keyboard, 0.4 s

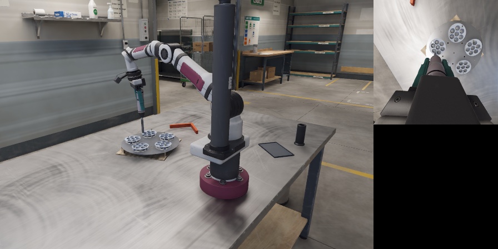R -220 333 1219, 13 99 8, 44 1 -90, 32. Camera 510, 0 33 94, 100 1 0

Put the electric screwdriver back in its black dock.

> a10 f1 s12 i5 l4 x32
